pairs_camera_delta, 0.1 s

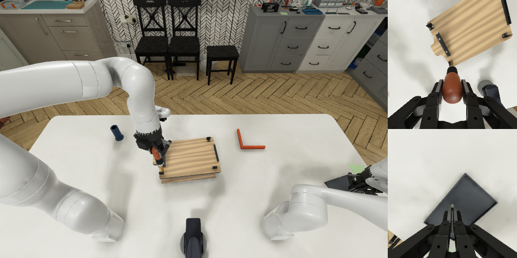R 718 264 786, 0 63 77, -83 -43 35, 2. L -137 78 641, 2 64 77, 93 27 -24, 34. Camera 1581, 0 -63 -77

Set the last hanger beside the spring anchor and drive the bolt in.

R: position x=+0 y=+0 z=+0 grip=-1 | L: position x=+0 y=-3 z=-4 rotation rx=+0.0 ry=-1.0 rz=-1.2 grip=-34
